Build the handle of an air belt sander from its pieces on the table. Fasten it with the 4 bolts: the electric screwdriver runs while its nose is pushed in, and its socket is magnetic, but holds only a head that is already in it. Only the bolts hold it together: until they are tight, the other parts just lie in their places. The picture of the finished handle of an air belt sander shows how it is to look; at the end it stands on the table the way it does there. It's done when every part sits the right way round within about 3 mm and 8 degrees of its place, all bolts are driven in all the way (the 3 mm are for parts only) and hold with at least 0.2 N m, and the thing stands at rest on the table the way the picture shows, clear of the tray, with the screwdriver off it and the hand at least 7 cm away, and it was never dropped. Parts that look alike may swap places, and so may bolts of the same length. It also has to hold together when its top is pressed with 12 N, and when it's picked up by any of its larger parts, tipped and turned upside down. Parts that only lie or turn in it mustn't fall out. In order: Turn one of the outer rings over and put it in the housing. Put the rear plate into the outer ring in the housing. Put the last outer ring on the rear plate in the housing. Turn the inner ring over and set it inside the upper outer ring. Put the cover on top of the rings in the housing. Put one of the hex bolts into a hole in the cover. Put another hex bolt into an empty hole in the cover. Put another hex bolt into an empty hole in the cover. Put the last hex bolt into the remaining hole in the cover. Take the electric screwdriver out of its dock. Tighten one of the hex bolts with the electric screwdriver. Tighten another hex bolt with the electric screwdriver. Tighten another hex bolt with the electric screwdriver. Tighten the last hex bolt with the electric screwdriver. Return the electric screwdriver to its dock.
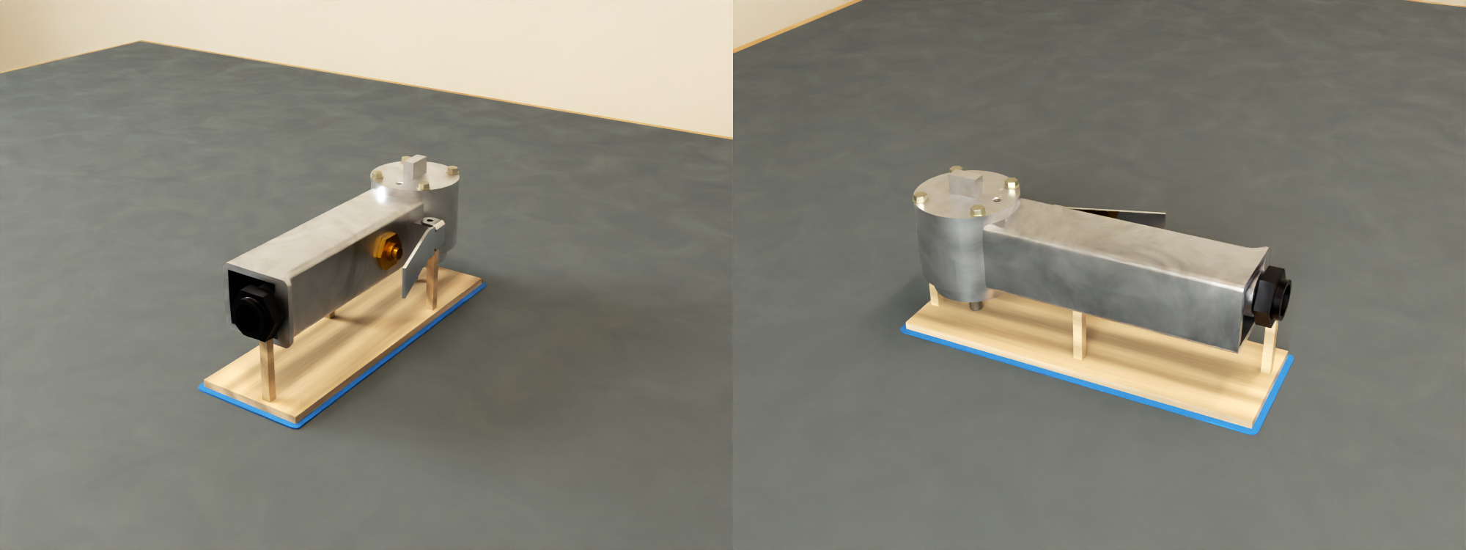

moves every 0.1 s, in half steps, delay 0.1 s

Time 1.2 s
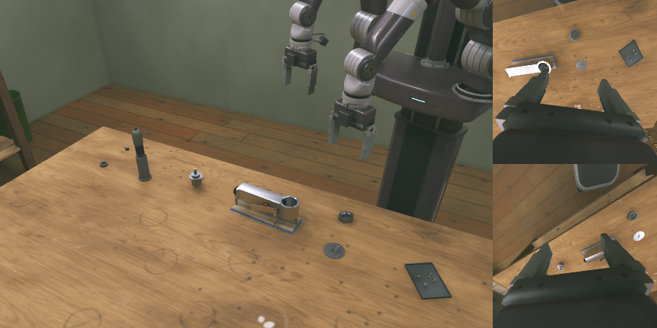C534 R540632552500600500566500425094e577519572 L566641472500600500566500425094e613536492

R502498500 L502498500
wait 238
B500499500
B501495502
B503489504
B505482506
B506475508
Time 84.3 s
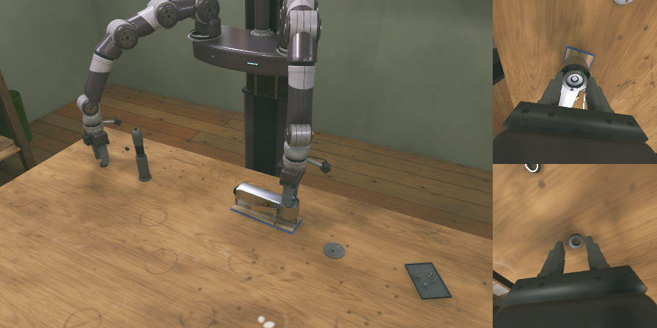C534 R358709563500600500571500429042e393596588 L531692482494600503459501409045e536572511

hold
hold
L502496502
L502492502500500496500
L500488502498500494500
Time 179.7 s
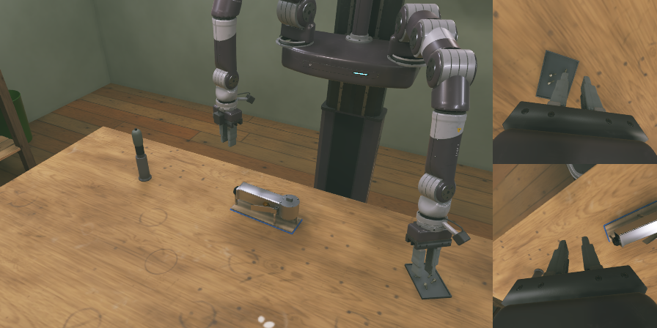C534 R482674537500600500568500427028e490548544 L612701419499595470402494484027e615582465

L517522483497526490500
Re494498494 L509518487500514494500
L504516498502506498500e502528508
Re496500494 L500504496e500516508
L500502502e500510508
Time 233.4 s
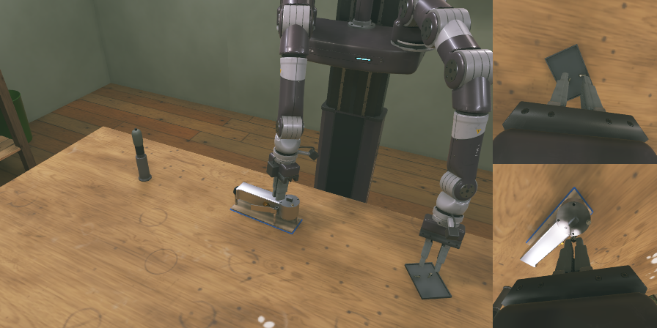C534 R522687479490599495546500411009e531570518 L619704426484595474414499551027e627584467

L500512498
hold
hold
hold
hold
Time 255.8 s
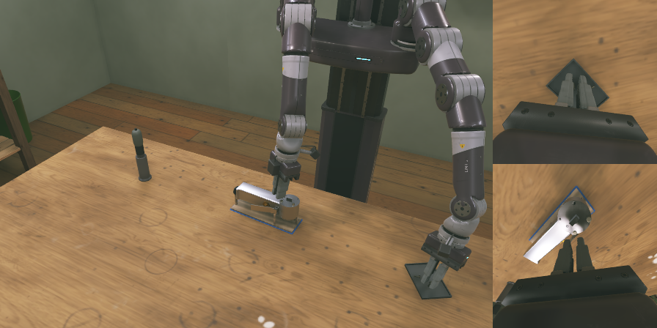C534 R522685479488599498546504411013e532569517 L617710418476595479435500576013e628600472

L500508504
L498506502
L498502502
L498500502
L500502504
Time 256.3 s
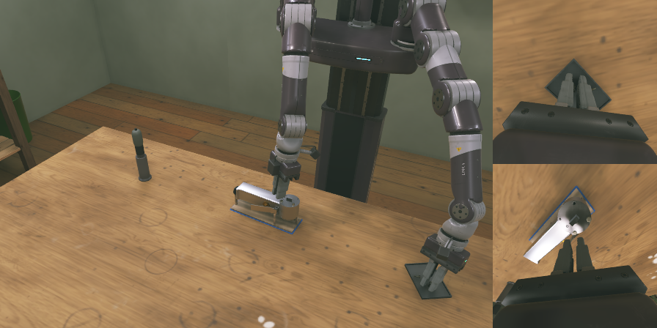C534 R522685479488599498546504411013e532569517 L617713418476595479435500576013e628604474

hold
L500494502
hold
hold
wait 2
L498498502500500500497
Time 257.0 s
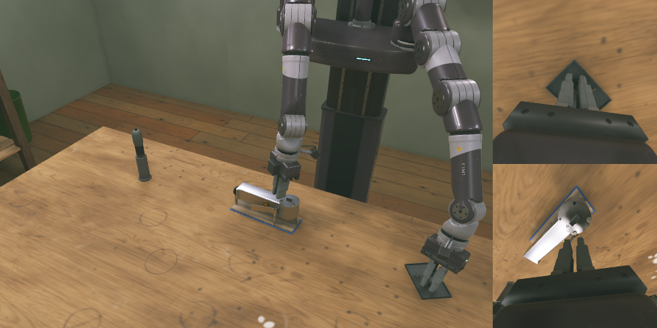C534 R522685479488599498546504411013e532569517 L617712418476595479435500576013e628604474

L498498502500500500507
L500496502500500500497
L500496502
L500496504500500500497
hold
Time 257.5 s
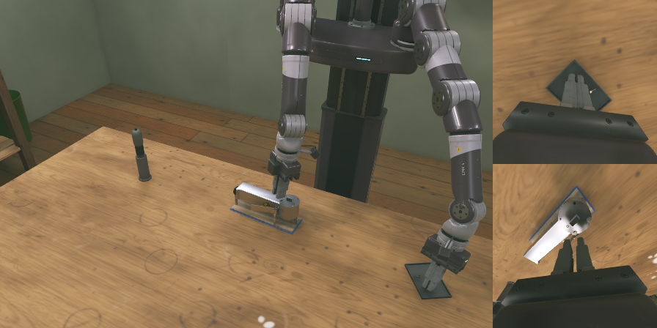C534 R522685479488599498546504411013e532569517 L617712417476595479435500576003e628604475

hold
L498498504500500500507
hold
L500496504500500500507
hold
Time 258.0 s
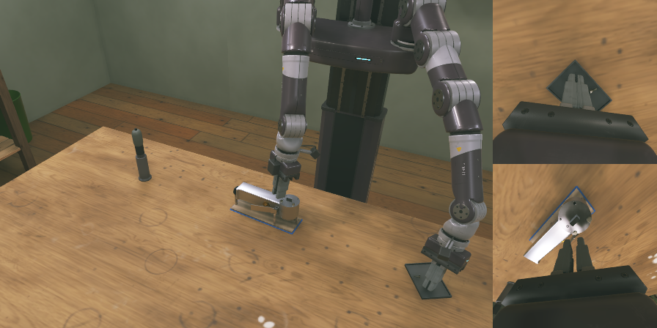C534 R522685479488599498546504411013e532569517 L617712417476595479435500576003e628604475

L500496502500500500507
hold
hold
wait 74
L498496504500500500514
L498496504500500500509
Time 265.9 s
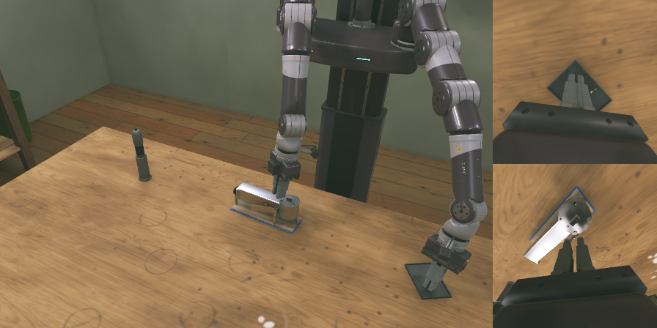C534 R522685479488599498546503411013e532569517 L617712417476595479435500576003e628604475

L500494504
L500492504
L500490502
L498488504
L498484504500500500515
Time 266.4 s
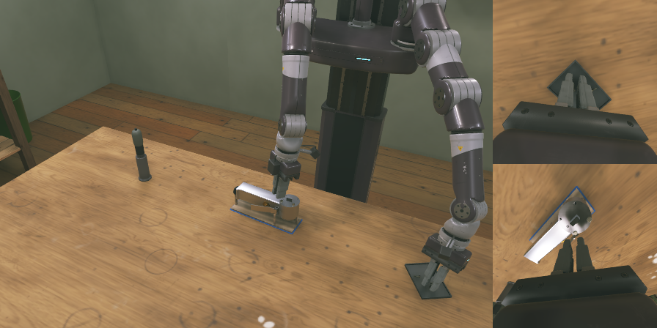C534 R522685479488599498546503411013e532569517 L618711417476595479435500576012e628603474

L498482504
L500482504
L500484504
L500488504
hold
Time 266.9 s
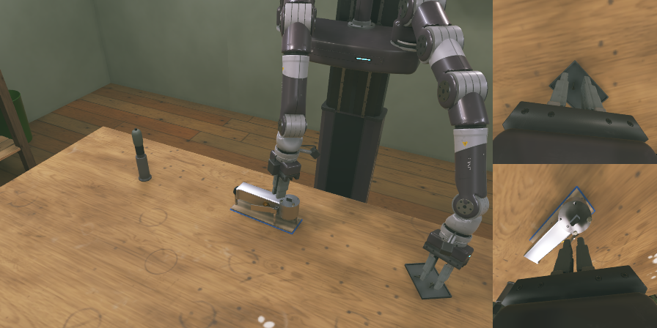C534 R522685479488599498546504411013e532569517 L617708417476595479435500576027e628597471

hold
L500496504
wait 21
L498496504
hold
hold
R500496502 Le499492490
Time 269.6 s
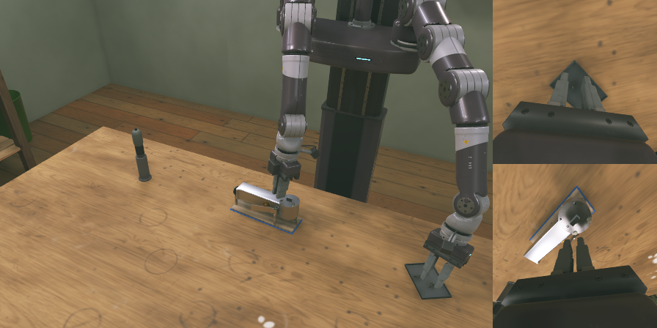C534 R522685479488599498546503411013e532569517 L617707417476595479435500576027e628596471

L500494502
Le501488484
Le501488484
Le501488480
Re500508508 Le501484476
